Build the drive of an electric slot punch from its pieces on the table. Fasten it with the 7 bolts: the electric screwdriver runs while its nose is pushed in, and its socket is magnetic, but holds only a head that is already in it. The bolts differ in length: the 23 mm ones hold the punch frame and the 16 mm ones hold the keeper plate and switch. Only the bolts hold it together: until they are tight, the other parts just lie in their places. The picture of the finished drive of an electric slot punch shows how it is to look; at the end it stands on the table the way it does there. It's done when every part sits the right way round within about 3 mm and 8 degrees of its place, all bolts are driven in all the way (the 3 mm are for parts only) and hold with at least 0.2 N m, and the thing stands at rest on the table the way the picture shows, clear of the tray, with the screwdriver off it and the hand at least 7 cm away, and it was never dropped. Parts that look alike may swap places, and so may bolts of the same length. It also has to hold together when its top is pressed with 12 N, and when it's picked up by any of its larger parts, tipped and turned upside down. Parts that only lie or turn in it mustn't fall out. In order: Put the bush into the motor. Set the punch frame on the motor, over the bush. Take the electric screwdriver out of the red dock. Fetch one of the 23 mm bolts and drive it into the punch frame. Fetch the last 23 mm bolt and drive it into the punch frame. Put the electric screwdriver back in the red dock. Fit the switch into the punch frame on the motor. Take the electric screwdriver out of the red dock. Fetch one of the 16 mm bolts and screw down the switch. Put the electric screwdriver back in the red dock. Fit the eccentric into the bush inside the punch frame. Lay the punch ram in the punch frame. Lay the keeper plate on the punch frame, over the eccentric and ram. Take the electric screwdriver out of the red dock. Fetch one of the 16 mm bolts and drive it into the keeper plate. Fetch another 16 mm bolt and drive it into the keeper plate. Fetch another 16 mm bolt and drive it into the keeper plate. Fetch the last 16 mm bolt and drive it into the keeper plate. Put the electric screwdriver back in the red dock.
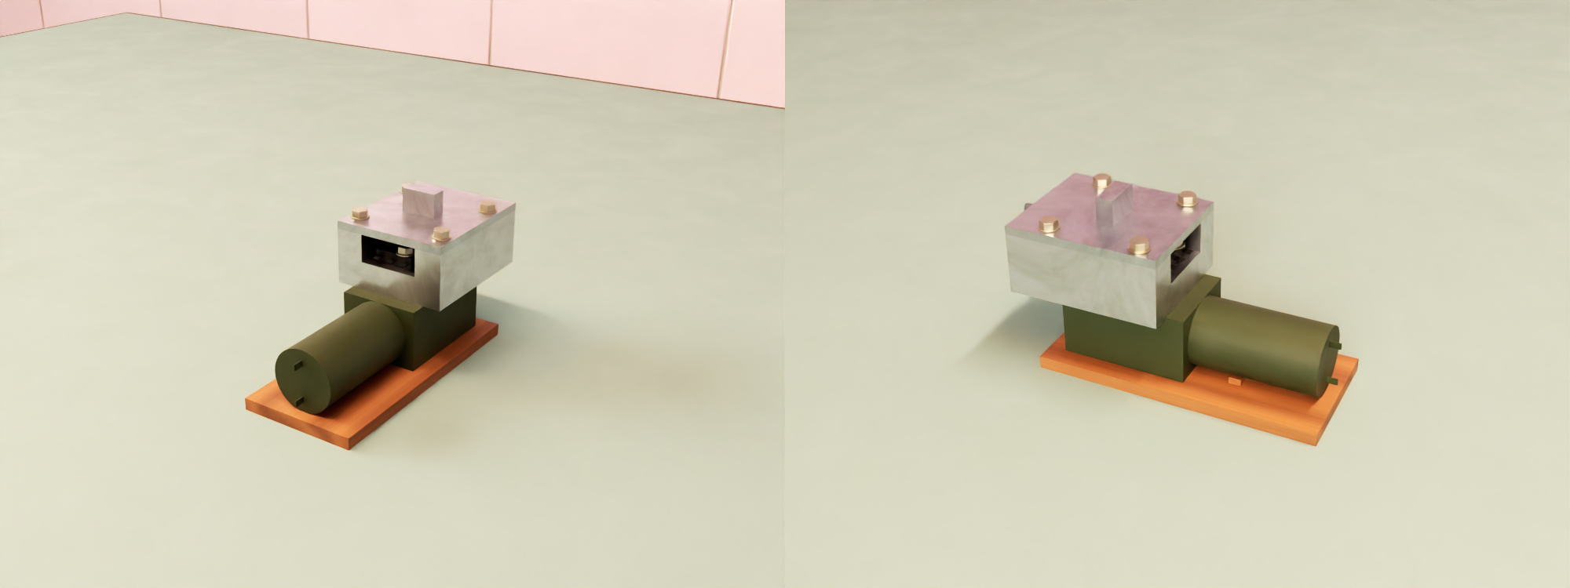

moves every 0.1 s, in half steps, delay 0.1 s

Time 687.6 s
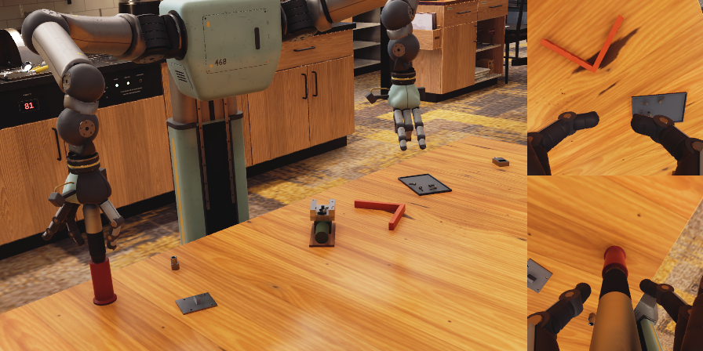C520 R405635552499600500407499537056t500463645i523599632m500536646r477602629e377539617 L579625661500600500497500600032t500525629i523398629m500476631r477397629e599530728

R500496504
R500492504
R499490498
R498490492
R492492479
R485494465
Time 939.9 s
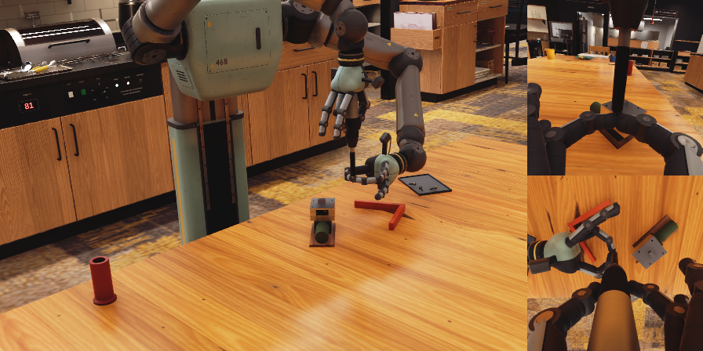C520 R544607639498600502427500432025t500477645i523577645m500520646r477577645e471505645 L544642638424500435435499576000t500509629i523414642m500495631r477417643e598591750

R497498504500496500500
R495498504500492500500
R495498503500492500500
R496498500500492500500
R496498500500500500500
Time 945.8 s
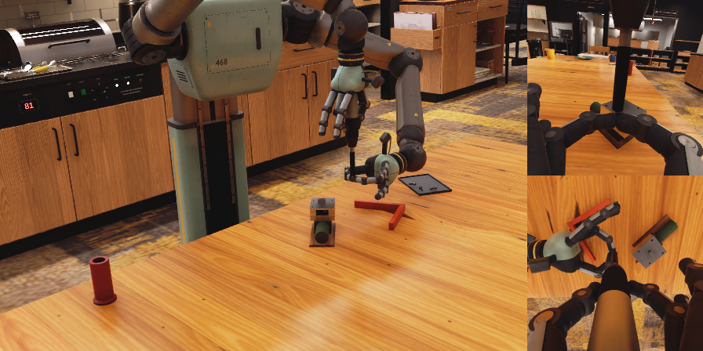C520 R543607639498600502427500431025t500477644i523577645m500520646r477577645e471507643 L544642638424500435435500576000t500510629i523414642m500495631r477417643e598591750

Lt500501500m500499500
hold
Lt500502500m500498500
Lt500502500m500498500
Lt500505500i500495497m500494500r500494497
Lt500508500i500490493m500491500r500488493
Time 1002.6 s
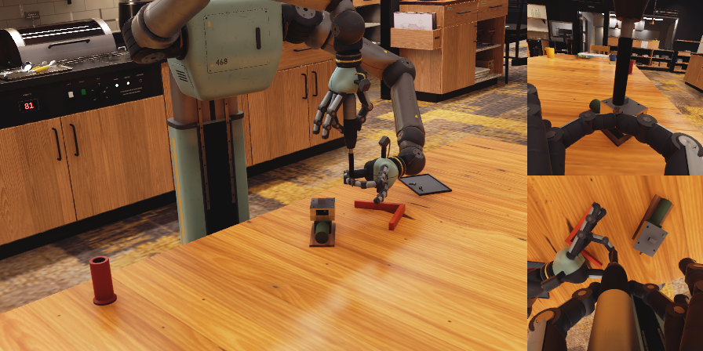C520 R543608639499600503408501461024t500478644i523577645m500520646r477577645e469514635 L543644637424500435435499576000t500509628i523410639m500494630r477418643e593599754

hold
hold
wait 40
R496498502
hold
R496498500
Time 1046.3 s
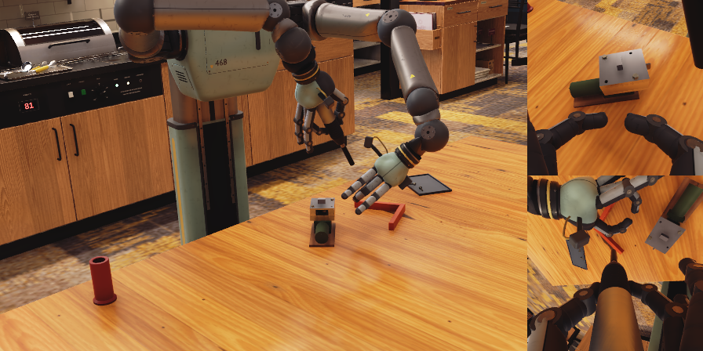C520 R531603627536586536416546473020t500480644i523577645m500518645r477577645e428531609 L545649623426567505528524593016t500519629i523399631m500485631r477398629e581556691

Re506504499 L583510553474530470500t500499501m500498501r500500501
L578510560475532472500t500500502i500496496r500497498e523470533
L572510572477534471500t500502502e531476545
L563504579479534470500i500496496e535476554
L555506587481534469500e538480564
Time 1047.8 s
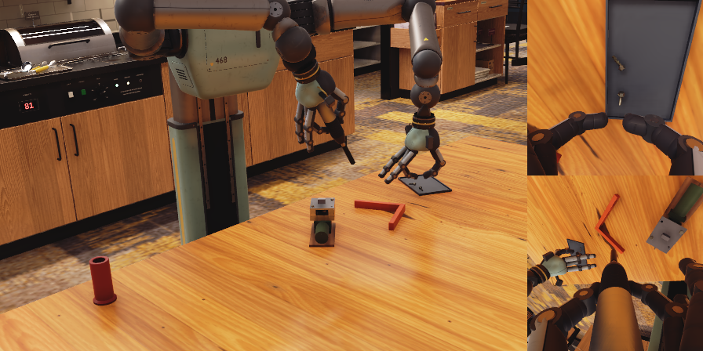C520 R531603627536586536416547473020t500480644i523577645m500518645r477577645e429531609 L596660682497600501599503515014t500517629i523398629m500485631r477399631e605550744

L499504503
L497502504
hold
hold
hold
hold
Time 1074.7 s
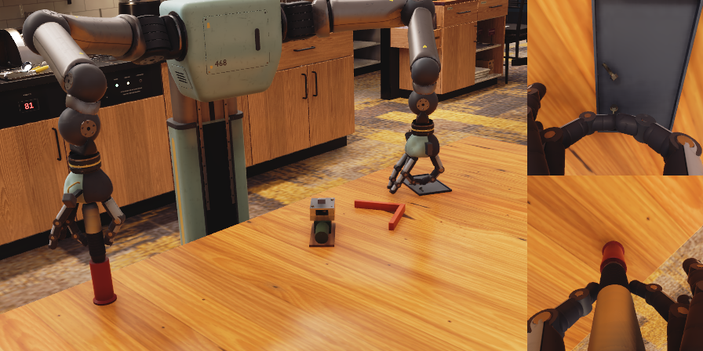C520 R405635554499600502400498510034t500473644i523583642m500525646r477583642e377540616 L596664683500600500599500515000t500508629i523418643m500495629r477410639e605553745

Ri500511492r500512492
Ri500509493m500503500r500507494
Ri500507495
Rr500502498
Ri500502498
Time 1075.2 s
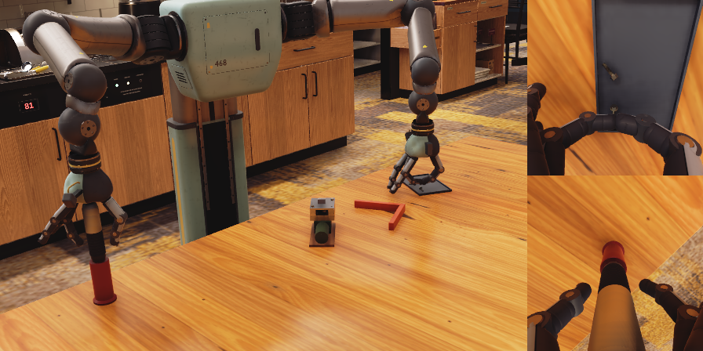C520 R405635554499600502400498510055t500463645i523601631m500535647r477599632e377540616 L596664683500600500599500515000t500508629i523418643m500495629r477410639e605553745

hold
hold
Rr500504496
R499496503
R499494503
R498494501
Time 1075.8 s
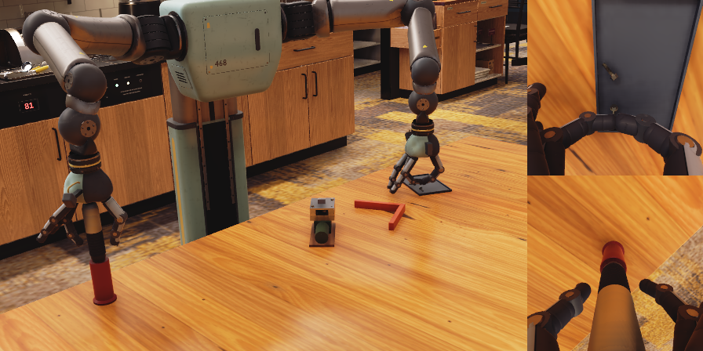C520 R405635554499600503400498510055t500463645i523602629m500536647r477600632e377540616 L597664683500600500599500515000t500508629i523418643m500495629r477410639e605553745

hold
R501496502
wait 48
R498498501
R499500498497500499500
R500502496496500497500
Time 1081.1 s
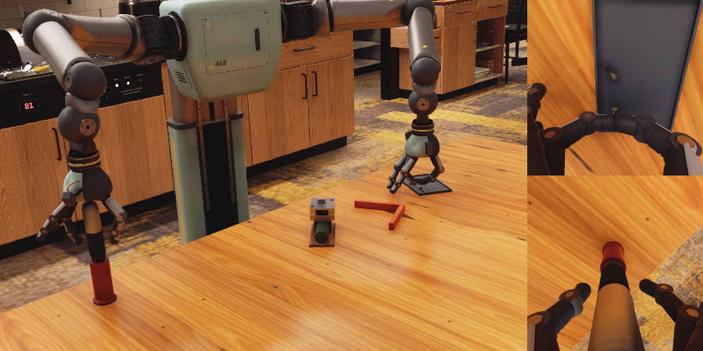C520 R405634554499600502400498510055t500463645i523602629m500536647r477600632e377539616 L596664683500600500599500515000t500508629i523418643m500495629r477410639e605553745

R499502498
R498500501499500498500
hold
hold
R501498502t500501500m500498500r500503497
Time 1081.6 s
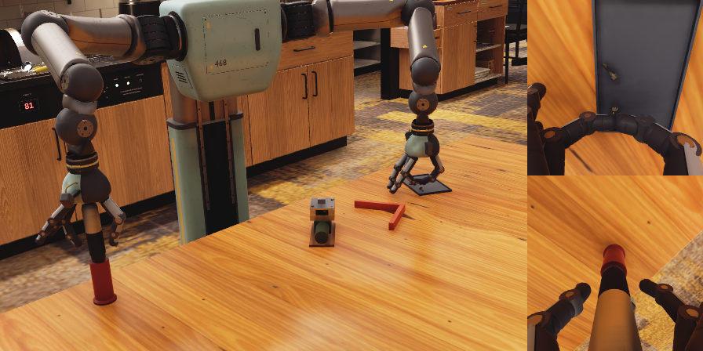C520 R405635553500600501400500510055t500463645i523602629m500536647r477600632e376540617 L596664683500600500599500515000t500508629i523418643m500495629r477410639e605553745

Rt500505500m500495500
Rt500508500m500492500
Rt500511500m500489500r500503497
Rt500512500m500488500
Rt500512500m500488500
Rt500512500m500494500
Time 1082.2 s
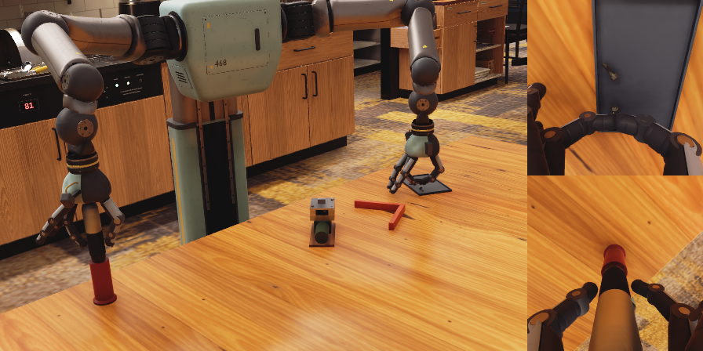C520 R405635553500600501400500510034t500473645i523602629m500524647r477599632e376540617 L596664683500600500599500515000t500508629i523418643m500495629r477410639e605553745

Rt500504499i500500501m500493498
Rt500514494i500497503m500475489r500501499
Rt500523488i500494505m500460478r500498501
Rt500528486i500494505m500457474r500495504
Rt500529487i500494505m500457475r500495504
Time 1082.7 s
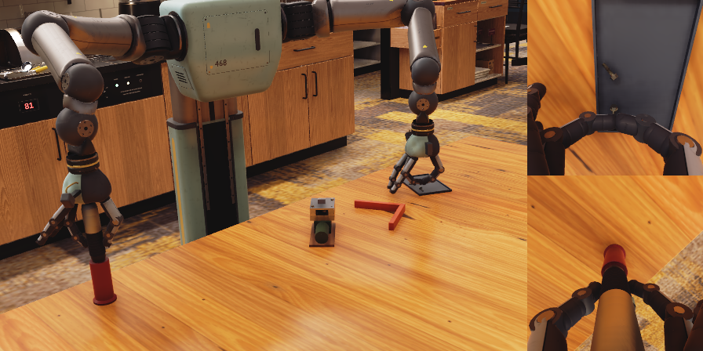C520 R405635553500600501400500510026t500477645i523600631m500521647r477597634e376540617 L597664683500600500599500515000t500508629i523418643m500495629r477410639e605553745

Rt500528487i500494505r500497502
Ri500493505r500498502
Ri500493505r500498501
Ri500493504r500498501
Ri500494504
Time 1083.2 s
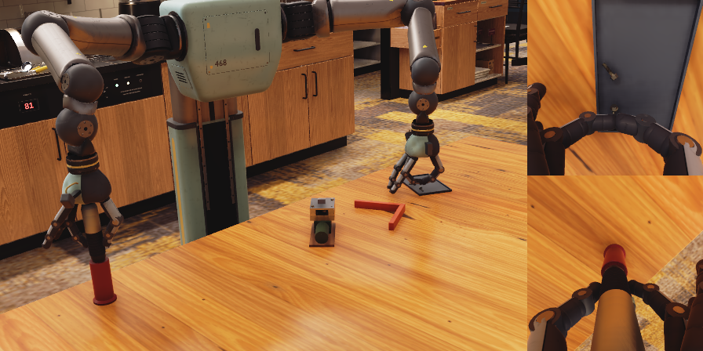C520 R405635553500600501400500510025t500478644i523590639m500520646r477590639e376540617 L596664683500600500599500515000t500508629i523418643m500495629r477410639e605553745

Ri500495503
Ri500496502
Rt500527488i500498501m500459477
Rt500513496i500501500m500478492r500502499
Rt500499500i500502499m500499500r500501500
Rm500501500
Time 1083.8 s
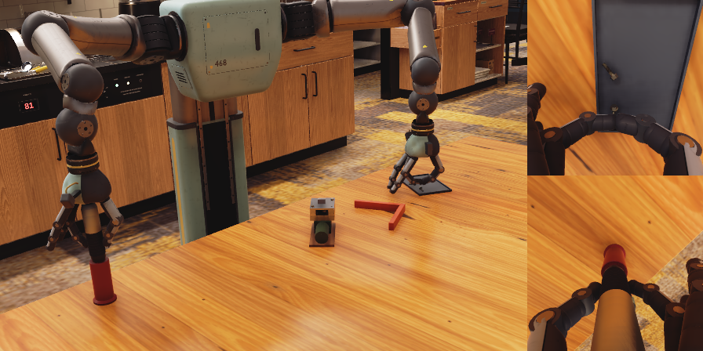C520 R405635553500600501400500510026t500477645i523585642m500521647r477584643e376540617 L596664683500600500599500515000t500508629i523418643m500495629r477410639e605553745

hold
Rt500500499i500500499
Rt500499500i500500499m500501500r500502499
Rt500495500i500509494m500505500r500505497
Rt500490500i500521486m500510499r500510493
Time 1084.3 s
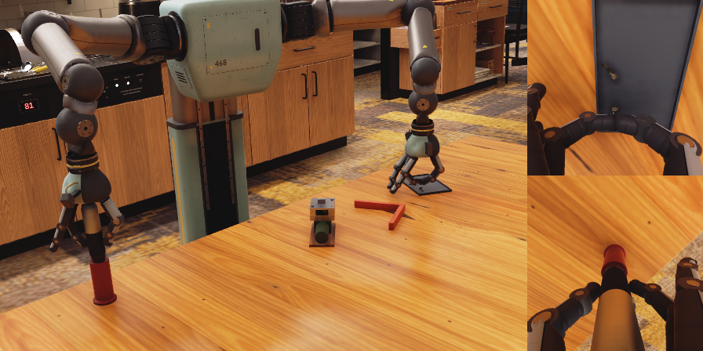C520 R405635553500600501400500510032t500474645i523578647m500523647r477586642e376540617 L596664683500600500599500515000t500508629i523418643m500495629r477410639e605553745

Rt500488500i500519488m500511499r500510492
Rm500509500r500506495
Rt500495500m500505500r500510492
Ri500506495r500510491
Ri500506495r500509493
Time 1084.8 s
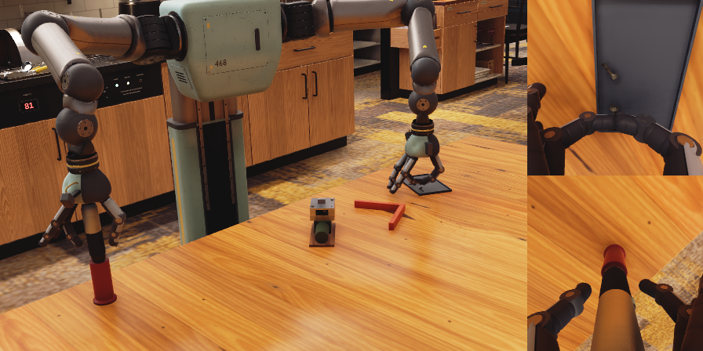C520 R405635553500600501400500510055t500463645i523597634m500535647r477596635e376540617 L596664683500600500599500515000t500508629i523418643m500495629r477410639e605553745

Rr500504496
Rr500504496
Rr500502498
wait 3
R499496503
R499494503
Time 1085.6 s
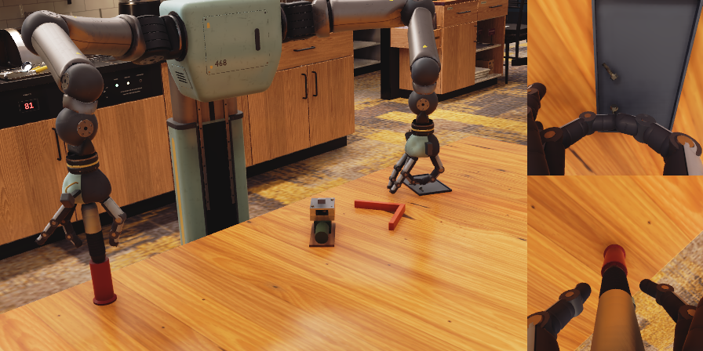C520 R405635553500600501400500510056t500463645i523602630m500536647r477602629e376540617 L596664683500600500599500515000t500508629i523418643m500495629r477410639e605553745

R499492503
R499492503
R499492503
hold
R501496502
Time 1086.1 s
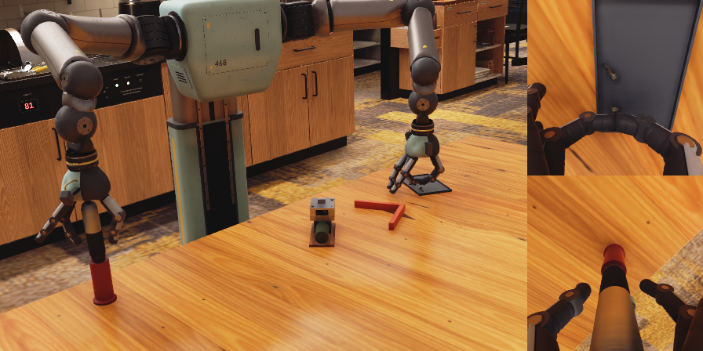C520 R405634553500600501400500510056t500463645i523602630m500536647r477602629e376539617 L596664683500600500599500515000t500508629i523418643m500495629r477410639e605553745

hold
hold
hold
R499498503
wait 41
R500500500499500498500
R500504500
R500504500501500497500
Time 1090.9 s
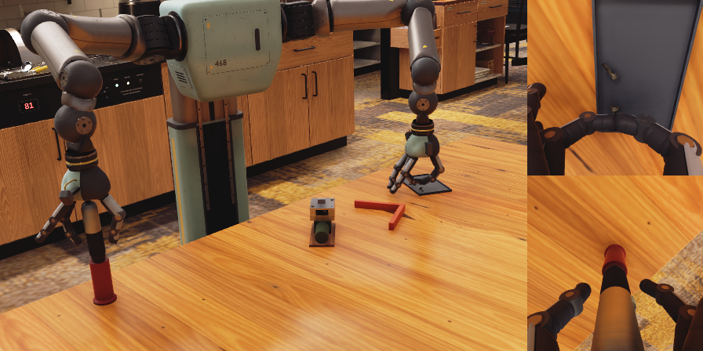C520 R405634552501600501400501510056t500463645i523602630m500536647r477602629e376539617 L596664683500600500599500515000t500508629i523418643m500495629r477410639e605553745

R497504499
R497504499
hold
R501500502
hold
Rt500503500m500497500
Rt500506500m500493500
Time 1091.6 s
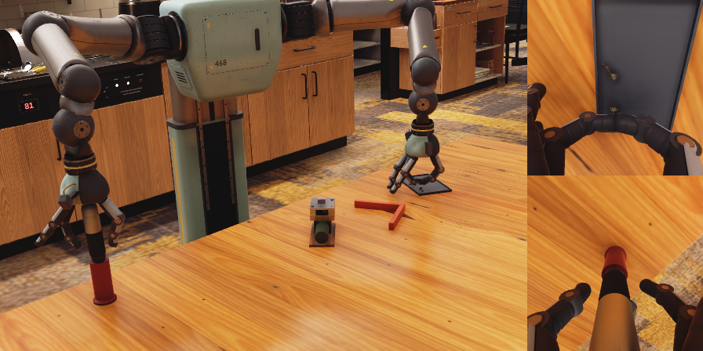C520 R405635552502600501400502510056t500463645i523602630m500536647r477602629e377540617 L596664683500600500599500515000t500508629i523418643m500495629r477410639e605553745

Rt500510500m500490500
Rt500512500m500489500
Rt500512500m500489500
Rt500512500m500489500
Rt500502499m500497499
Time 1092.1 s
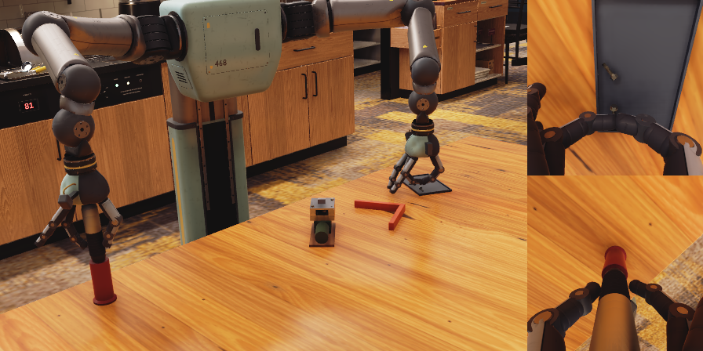C520 R405635552502600501400502510029t500475645i523602630m500522647r477602629e377540617 L597664683500600500599500515000t500508629i523418643m500495629r477410639e605553745

Rt500511496i500498501m500483493r500497503
R499500503502500499500t500521490i500496504m500468483r500494505
Rt500528487i500494505m500461478r500494505
R499498503t500527487i500494505r500494505
Rt500528487i500494505m500460478r500494505
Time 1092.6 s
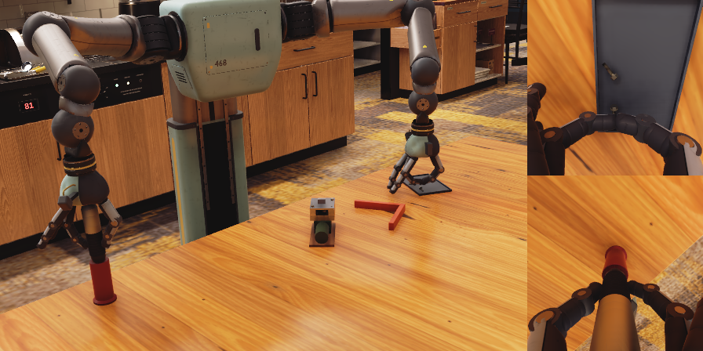C520 R405636552503600502401502510025t500478644i523597634m500520646r477597634e377540616 L596664683500600500599500515000t500508629i523418643m500495629r477410639e605553745

Ri500493505r500493505
Ri500493505
Ri500496503r500496502
Ri500496502r500495503
Ri500499501r500494503
Ri500499500r500494503
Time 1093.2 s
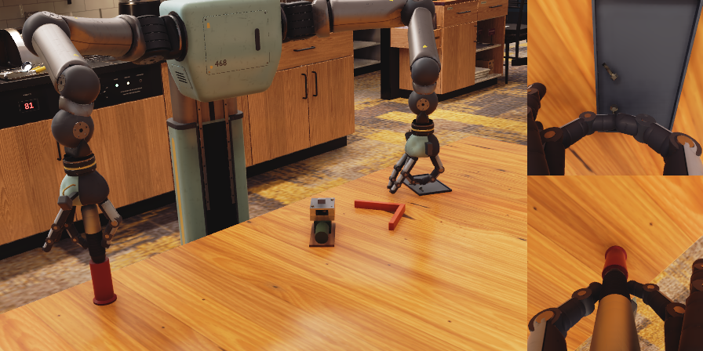C520 R405635552503600502401502510024t500478644i523588641m500520646r477588640e377540616 L596664683500600500599500515000t500508629i523418643m500495629r477410639e605553745

Ri500498501r500495503
Rt500519493i500499501m500473488r500498501
Rt500505499i500501500m500493498r500502499
Rt500499500m500500501
Rm500501500
Rt500500499
Rt500500499m500500499
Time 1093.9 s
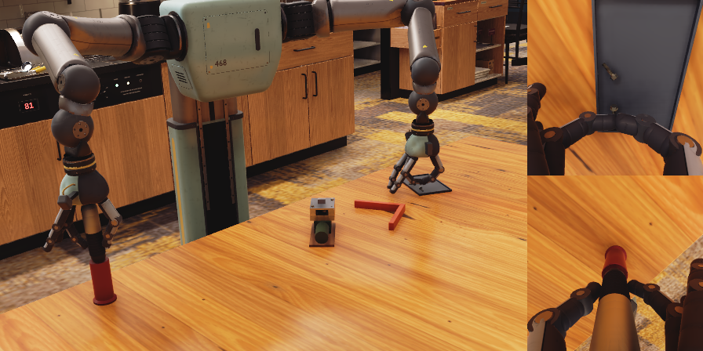C520 R405635552502600502401502510030t500475645i523588641m500522646r477584642e377540616 L596664683500600500599500515000t500508629i523418643m500495629r477410639e605553745

Rt500497499m500503499
Rt500492500i500504497m500509500r500508495
Rt500488500i500508494m500512500r500513491
Rm500511501r500513491
Rt500493501i500513489r500510492
Rr500507495
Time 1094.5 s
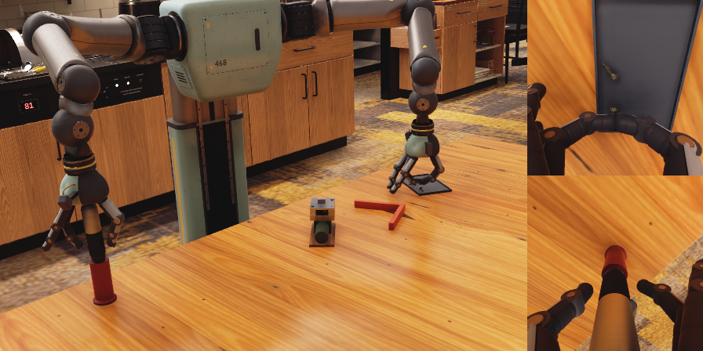C520 R405635552502600502401502510052t500464644i523591639m500534646r477597634e377540616 L596664683500600500599500515000t500508629i523418643m500495629r477410639e605553745

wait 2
Rr500501499
hold
Ri500505495
R499496503
R499494503
R499492503
R499490503
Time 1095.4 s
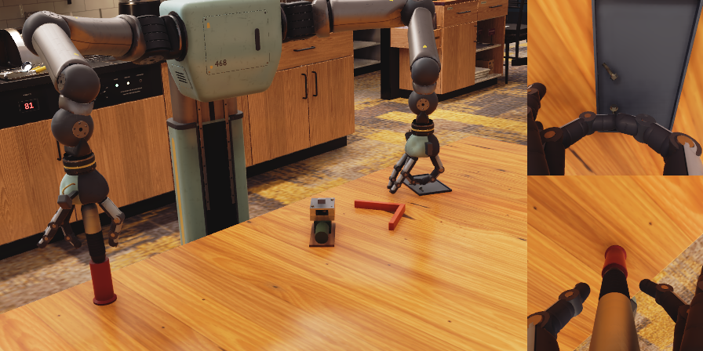C520 R405635552502600502401502510056t500462645i523598634m500536647r477603629e377540616 L596664683500600500599500515000t500508629i523418643m500495629r477410639e605553745

R499492503
R499494503
hold
hold
hold
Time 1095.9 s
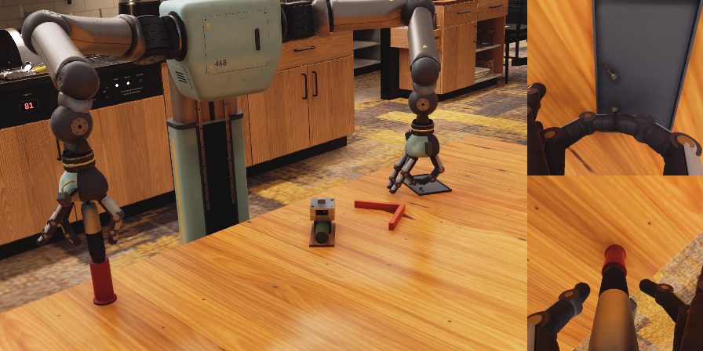C520 R405634552502600502401502510056t500462645i523598634m500536647r477603629e377540617 L596664683500600500599500515000t500508629i523418643m500495629r477410639e605553745

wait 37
R502498504
R502500504
R500504504
R500504504499502498500
R500504504
R500502504
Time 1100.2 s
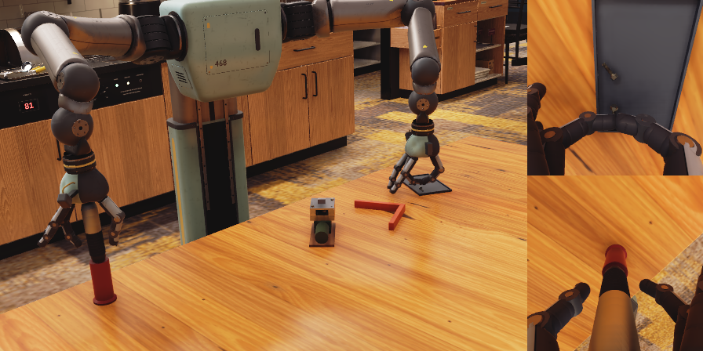C520 R405635552503600502401503511056t500462645i523598634m500536647r477603629e376540617 L596664683500600500599500515000t500508629i523418643m500495629r477410639e605553745

R500502504
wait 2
Rt500503500m500497500
Rt500506500m500494500
Rt500509500m500491500
Rt500511500m500489500
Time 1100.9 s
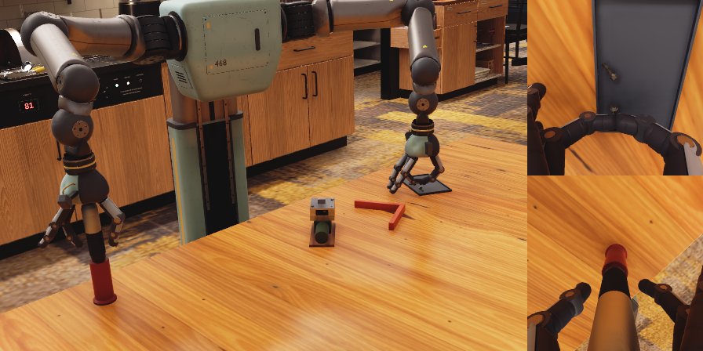C520 R405635552503600502401503511052t500464645i523598634m500533647r477603629e376541617 L596664683500600500599500515000t500508629i523418643m500495629r477410639e605553745

Rt500512500m500488500
Rt500513500m500488500
Rt500507499m500498499
Rt500509496i500504497m500485494r500497502
Rt500519491i500501499m500469484r500494505
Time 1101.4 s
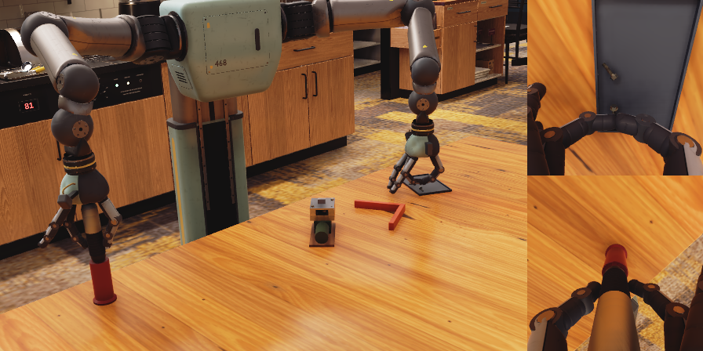C520 R405635552503600502401503511029t500476646i523598634m500522648r477603629e376541617 L597664683500600500599500515000t500508629i523418643m500495629r477410639e605553745

Rt500528486i500497502m500458475r500494505
Ri500494505m500460477r500494505
Rt500528487i500494505m500459477r500494505
Ri500493505r500493505
Rr500493504
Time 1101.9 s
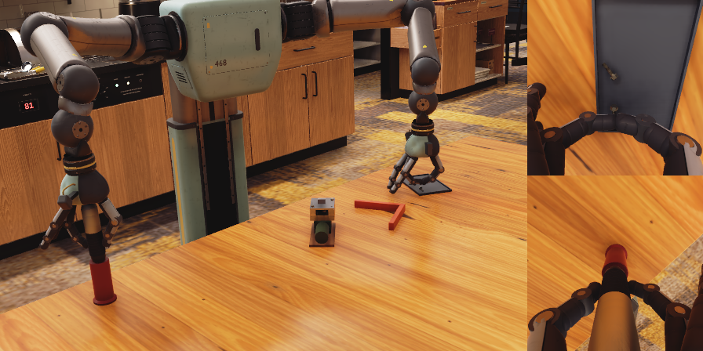C520 R405635552503600502401503511026t500477644i523595636m500520646r477595636e376541617 L596664683500600500599500515000t500508629i523418643m500495629r477410639e605553745

Rr500493504
Ri500496502r500493504
Ri500496503r500493504
Ri500495503r500493504
Ri500497502
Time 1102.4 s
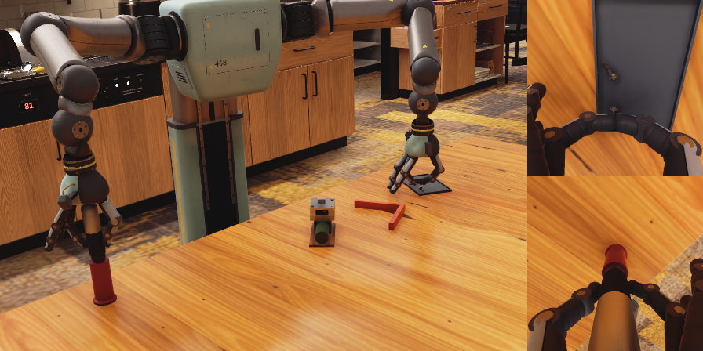C520 R405635552503600502401503511026t500477644i523587641m500520646r477583643e376541617 L596664683500600500599500515000t500508629i523418643m500495629r477410639e605553745

Ri500501499r500497501
Ri500501499
Rr500498500
Ri500498501
Ri500497502
Ri500497502
Ri500498501
Ri500500499
Ri500501499
Ri500499500
Ri500496502
hold
Ri500497501
hold
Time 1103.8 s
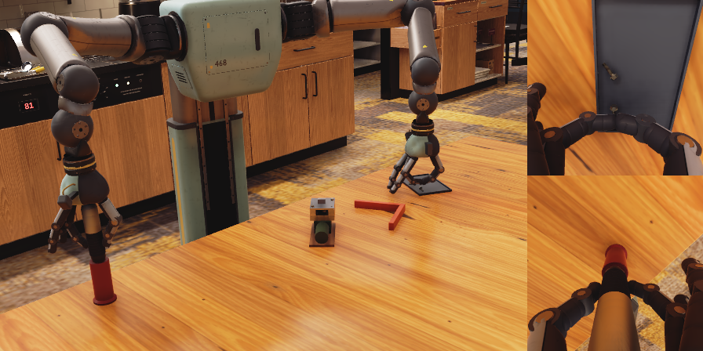C520 R405635552503600502401503511026t500477644i523578645m500520646r477577645e376541617 L596664683500600500599500515000t500508629i523418643m500495629r477410639e605553745

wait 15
L499494503t500500499i500495498m500500499r500497497
L499488503t500504500i500486492m500495501r500496497
Lt500508501i500486491m500491502r500489491
Li500487491m500491502r500488490
Lt500505500i500490492m500494501r500490492
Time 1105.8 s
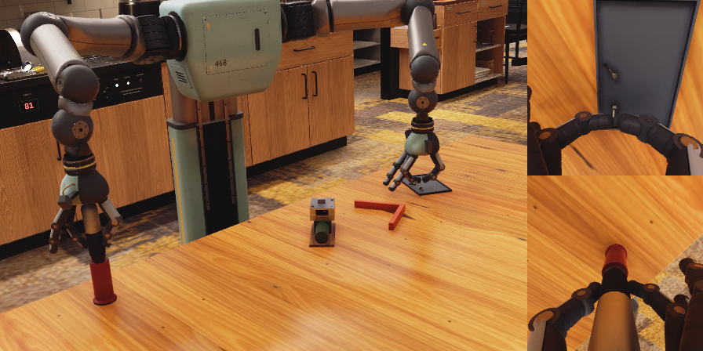C520 R405635552503600502401503511026t500477644i523578645m500520646r477577645e376541617 L596663683500600500599500515006t500513629i523405635m500489630r477406636e605553746

Li500494495r500493494
Lr500496496
Li500498498r500497498
Lr500497497
Lr500498498
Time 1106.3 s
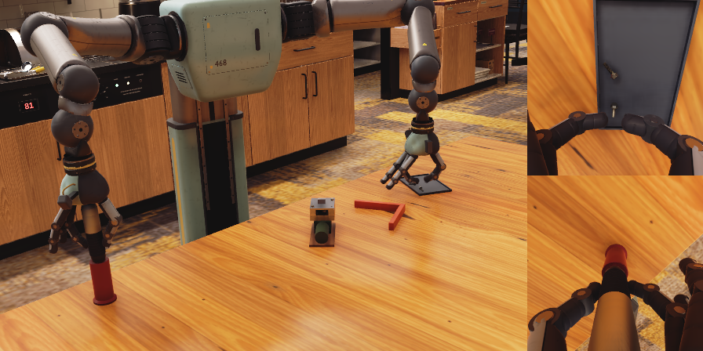C520 R405635552503600502401503511026t500477644i523578645m500520646r477577645e376541617 L596663683500600500599500515013t500516629i523399631m500485631r477399631e605553746

Lr500499499
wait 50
Rm500460478
Lt500499500i500498498m500502500
L499498498500496500500i500499499m500503499r500501501
L498498496497494499500t500497499i500502501m500505498r500506505
L499500498497496499500t500497499i500505504m500505498
L500500500500498500500t500499501i500496496m500499501r500498498
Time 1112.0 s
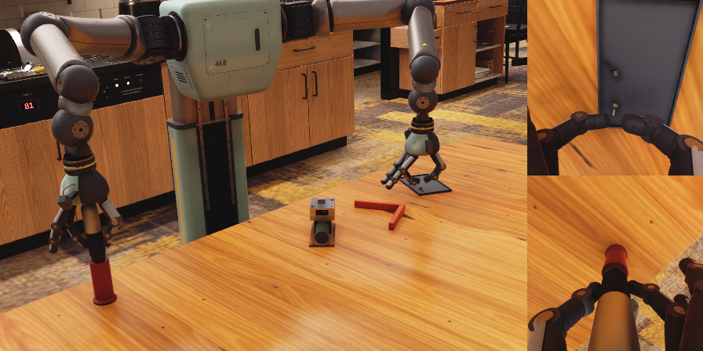C520 R405636552503600502401503511026t500477644i523578645m500520646r477577645e376541617 L596663682500600500599500517010t500515629i523401632m500488630r477399631e605553746

Lt500500501i500497497
L499498503
hold
hold
Li500495496
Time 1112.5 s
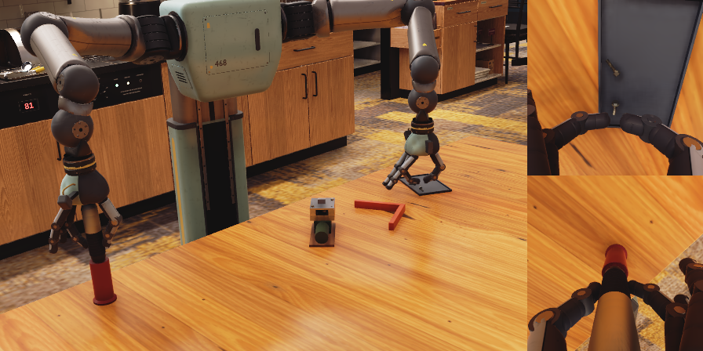C520 R405635552503600502401503511026t500477644i523578645m500520646r477577645e376541617 L596663682500600500598500518009t500514629i523405636m500487631r477398629e605553745

hold
Li500495496
Li500496496
Li500497497
Li500497497
Li500497498
hold
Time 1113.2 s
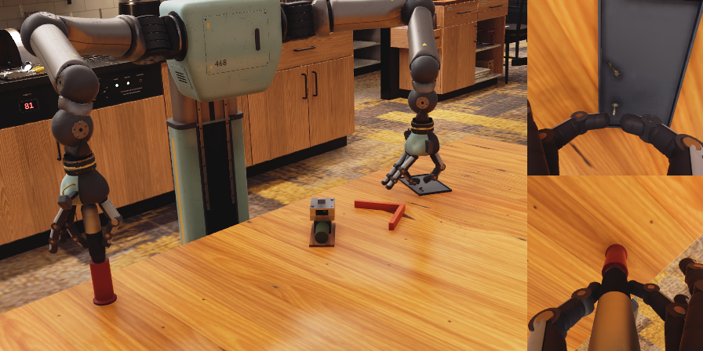C520 R405635552503600502401503511026t500477644i523578645m500520646r477577645e376541617 L596663682500600500598500518009t500514629i523401632m500487631r477397629e605553745

Li500497497
hold
hold
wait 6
L501502502
L501506502
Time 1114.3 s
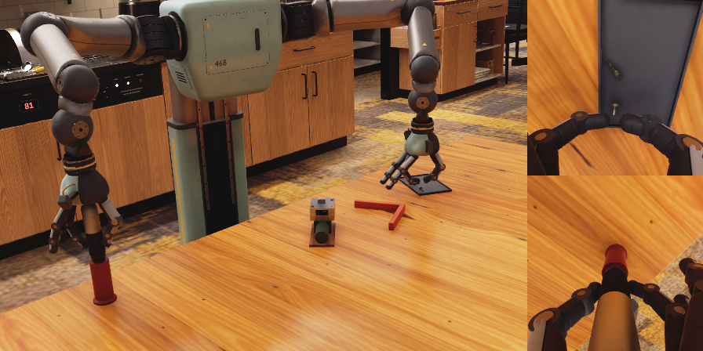C520 R405635552503600502401503511026t500477644i523578645m500520646r477577645e376541617 L596663682500600500598500518009t500514629i523398629m500487631r477397629e605553745

L501514502
L501518502
L499518503500502500500
L499516503
L499512503
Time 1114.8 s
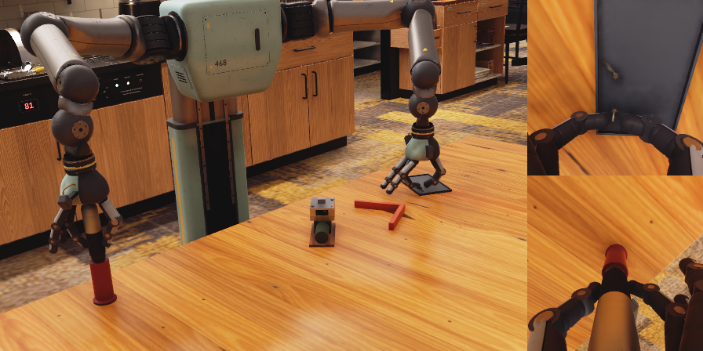C520 R405635552503600502401503511026t500477644i523578645m500520646r477577645e376541617 L597667682500600500598500517009t500514629i523398629m500487631r477397629e605554744

L501506502
L501504502
hold
Lt500498500m500501502
Lt500495500m500503502
hold
Lt500495500m500503501
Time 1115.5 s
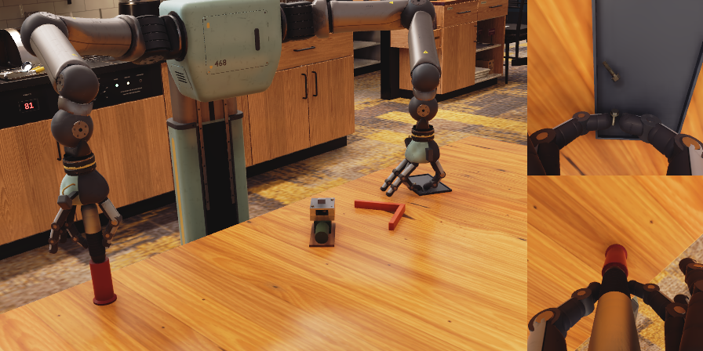C520 R405635552503600502401503511026t500477644i523578645m500520646r477577645e376541617 L597668682500600500599500517005t500513629i523398629m500490629r477397629e605555744

Lt500496500m500504501
Lt500496500
Lt500500499m500501500r500500501
Lt500498498i500504504m500503498r500504504
Lt500498497i500506505m500504497r500506505
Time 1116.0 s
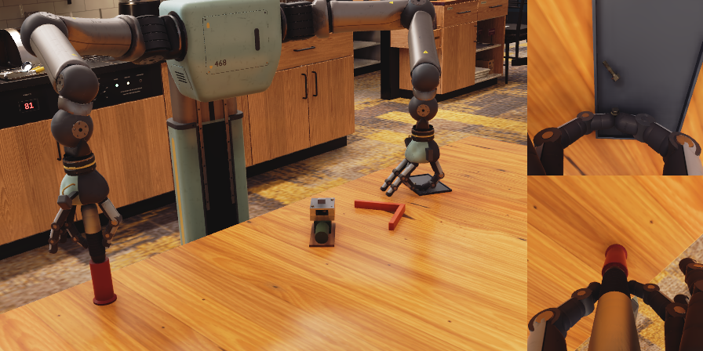C520 R405635552503600502401503511026t500477644i523578645m500520646r477577645e376541617 L596668682500600500599500517000t500509630i523398629m500493630r477397629e605555744

Lt500497498i500506505r500508507
Li500506505r500506505
Li500506505m500504499r500506505
Li500507505
Li500504503
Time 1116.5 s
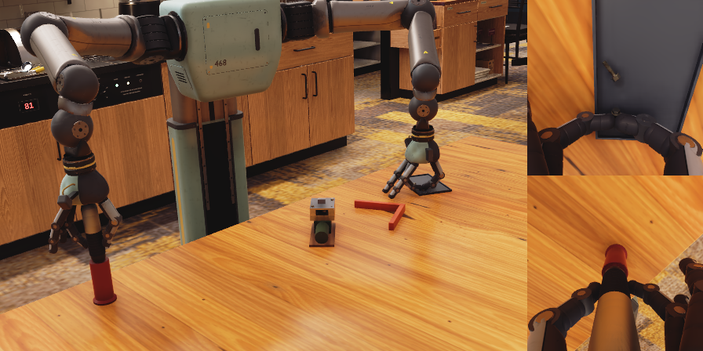C520 R405635552503600502401503511026t500477644i523578645m500520646r477577645e376541617 L596668682500600500599500517000t500509629i523404635m500493629r477404635e605555744

L500498504m500504498
L502492504i500504503
L501486502i500503502
L501480502
L499482503
